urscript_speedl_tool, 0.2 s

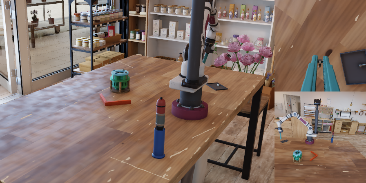R 379 558 2052, -23 97 6, 97 23 -1, 11. Camera 665, 1 33 94, 100 -3 0

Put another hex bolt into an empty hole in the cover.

speedl(in_tool([0.007, -0.223, -0.011, 0.35, 0.05, -0.81]), a=5)
rq_move(255)
